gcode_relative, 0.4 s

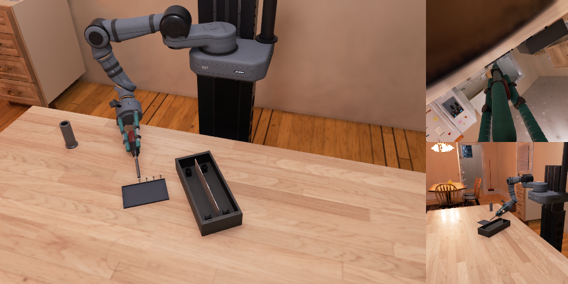R 427 -221 41, 82 48 -31, -54 83 -15, 32. Base. Camera 1294 323 886, -74 -21 -64, -27 96 -1

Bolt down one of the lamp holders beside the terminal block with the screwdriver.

G91 G1 X10.0 Y5.1 Z-0.3 A0.0 B0.0 C0.0 S0.0
